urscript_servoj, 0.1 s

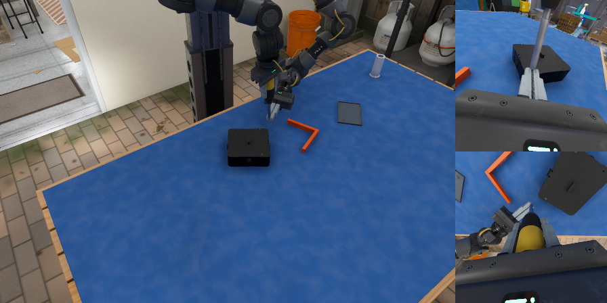R joints 93 -2 -111 86 -60 13 -20, 465 44 226, -16 16 -97, 32 -92 -20, 36. L joints 32 35 -109 95 46 -8 -139, 434 75 82, 69 -69 -23, -71 -71 0, 2. Torso joints 853. Base. Camera 1326 -391 873, -68 22 -70, 33 94 -2
servoj([1.6205, -0.0365, -1.9377, 1.4996, -1.0430, 0.2347, -0.3508]) # right
rq_move(171) # right
servoj([0.5578, 0.6104, -1.8998, 1.6654, 0.8115, -0.1328, -2.4178]) # left
rq_move(250) # left
set_torso([0.853])
set_base([0.000, 0.000, 0.0000])

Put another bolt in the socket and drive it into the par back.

servoj([1.6201, -0.0302, -1.9359, 1.5048, -1.0408, 0.2332, -0.3520]) # right
rq_move(255) # right
servoj([0.5566, 0.6102, -1.8992, 1.6662, 0.8175, -0.1267, -2.4205]) # left
rq_move(254) # left
set_base([0.000, 0.000, 0.0004])
